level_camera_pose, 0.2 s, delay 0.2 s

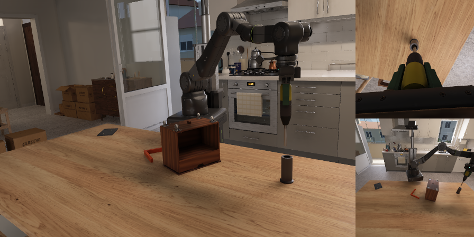R 359 203 1019, 0 100 0, 32 -1 95, 37. Base. Camera 503, -2 23 97, 100 7 0
R590551505500600500532499595037 B500500500

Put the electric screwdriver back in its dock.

R591571504500600500529499596027
